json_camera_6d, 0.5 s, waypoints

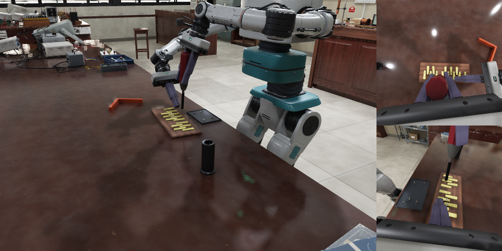R -51 -91 1278, 34 88 -34, -89 19 -42, 0. L -24 -179 1126, -33 89 31, -51 -45 73, 33. Base. Camera 489, 0 -91 -40
{"right": {"position": [-0.051, -0.091, 1.278], "rotation": [0.300, -0.446, -0.843, -0.890, 0.188, -0.416], "gripper": 0.000}, "left": {"position": [-0.024, -0.179, 1.126], "rotation": [-0.794, -0.085, -0.601, -0.508, -0.450, 0.734], "gripper": 0.033}, "base": [0.000, 0.000, 0.000]}

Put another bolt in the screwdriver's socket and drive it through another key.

{"right": {"position": [-0.021, -0.094, 1.279], "rotation": [0.289, 0.138, -0.947, -0.954, 0.125, -0.273], "gripper": 0.009}, "left": {"position": [0.046, -0.164, 1.049], "rotation": [-0.767, -0.052, -0.639, -0.496, -0.585, 0.642], "gripper": 0.000}, "base": [0.000, 0.000, 0.000]}
